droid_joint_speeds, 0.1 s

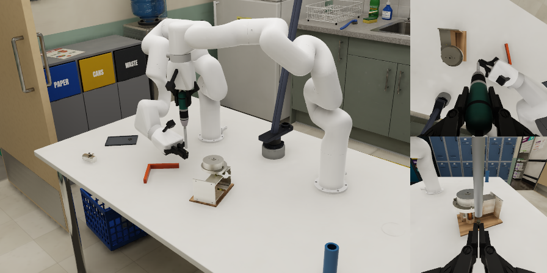R joints -19 16 15 145 80 77 -159, 403 -129 118, 0 98 -21, 100 0 0, 2. L joints 23 18 36 78 -11 87 83, 404 -104 349, 1 -1 -100, 41 -91 1, 33. Camera 1446 1161 953, -61 -67 -42, -73 69 -5

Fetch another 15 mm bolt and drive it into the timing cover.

[-0.01, -0.12, 0.00, 0.03, 0.00, 0.04, 0.08, 0.98, 0.01, -0.03, -0.01, 0.04, -0.02, -0.04, 0.06, 1.00]
